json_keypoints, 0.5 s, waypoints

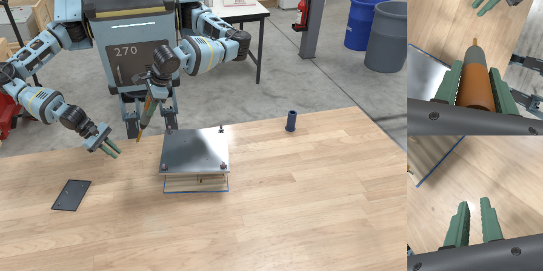R 449 -138 104, 22 59 -77, 76 -60 -24, 15. L 461 16 297, -13 -39 -91, -97 -15 20, 34. Base. Camera 1445 56 927, -77 12 -62, 18 98 -4
{"right": {"points": [423.0, -209.6, 196.9, 436.0, -127.8, 108.3, 463.0, -148.9, 99.8]}, "left": {"points": [477.1, 63.0, 406.1, 435.2, 11.9, 302.4, 487.7, 20.3, 291.3]}, "base": [0.0, 0.0, 0.000]}

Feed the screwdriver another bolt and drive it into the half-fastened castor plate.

{"right": {"points": [454.0, -248.7, 192.8, 474.3, -182.7, 93.5, 473.0, -209.9, 79.8]}, "left": {"points": [412.1, 66.7, 464.6, 397.7, 53.1, 345.8, 418.1, 57.1, 344.7]}, "base": [0.1, 0.1, 0.000]}
